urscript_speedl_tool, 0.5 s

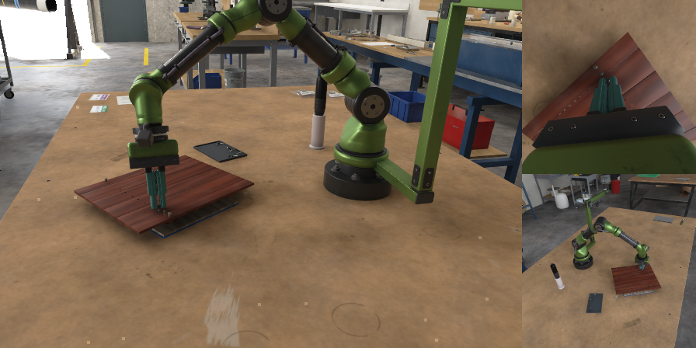R -200 405 785, 9 96 -27, -95 0 -30, 6. Camera 459, 1 40 92, 100 -2 0

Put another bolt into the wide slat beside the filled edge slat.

speedl(in_tool([-0.009, -0.002, 0.000, 0.00, 0.00, 0.00]), a=5)
rq_move(255)
